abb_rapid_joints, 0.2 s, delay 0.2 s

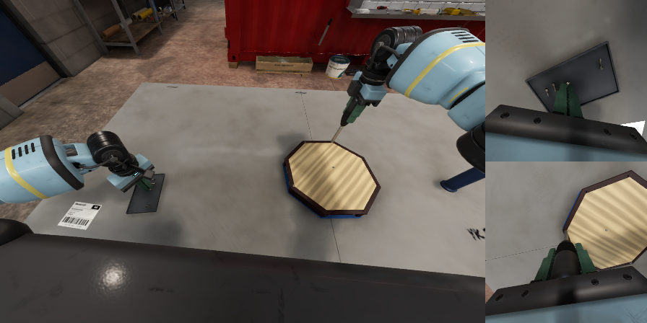R joints 117 27 -87 42 -93 92 -75, 678 -323 177, 0 -1 -100, -100 0 0, 36. L joints 80 69 -72 112 -109 79 -76, 424 370 15, 0 0 -100, -87 49 0, 2. Torso joints 401. Base. Head 5 54. Camera 188 6 536, 59 5 -81, 9 -100 0
T_ROB_R: MoveAbsJ [117.1,26.6,-86.6,42.2,-92.8,92.1,-74.8], vmax, fine, tool0;
T_ROB_R: g_MoveTo 36.4;
T_ROB_L: MoveAbsJ [79.9,69.1,-72.4,112.3,-108.8,79.2,-76.2], vmax, fine, tool0;
T_ROB_L: g_MoveTo 1.9;
Set_torso [401.3];
Set_base [0.0,0.0,0.0];
Set_head [4.9,54.1];

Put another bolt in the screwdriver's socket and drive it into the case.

T_ROB_R: MoveAbsJ [116.6,26.7,-86.7,42.2,-92.8,91.7,-74.9], vmax, fine, tool0;
T_ROB_R: g_MoveTo 0.0;
T_ROB_L: MoveAbsJ [80.0,69.0,-72.5,112.1,-108.8,79.3,-76.3], vmax, fine, tool0;
T_ROB_L: g_MoveTo 0.2;
Set_base [0.0,-0.2,0.0];
